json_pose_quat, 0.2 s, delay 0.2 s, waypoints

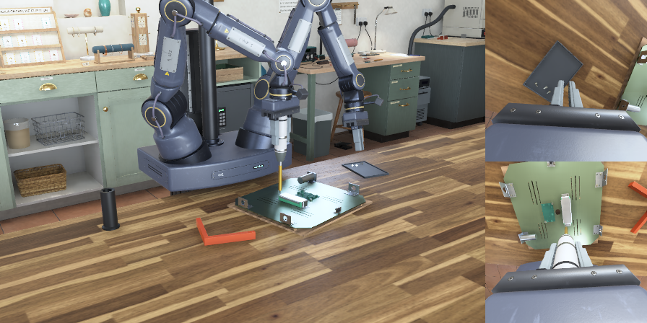R 332 37 197, 0 0 -100, 20 -98 0, 35. L 252 426 87, 29 -6 -95, 40 -90 17, 9. Base. Camera 1546 -836 614, -81 50 -31, 53 85 -2
{"right": {"position": [0.332, 0.037, 0.197], "rotation": [0.001, 0.995, 0.098, 0.000], "gripper": 0.035}, "left": {"position": [0.252, 0.426, 0.087], "rotation": [0.059, 0.965, 0.213, 0.139], "gripper": 0.009}, "base": [0.000, 0.000, 0.000]}

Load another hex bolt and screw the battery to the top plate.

{"right": {"position": [0.332, 0.037, 0.190], "rotation": [0.001, 0.995, 0.098, 0.001], "gripper": 0.000}, "left": {"position": [0.221, 0.470, 0.064], "rotation": [0.016, 0.948, 0.316, 0.034], "gripper": 0.010}, "base": [0.000, -0.001, 0.000]}
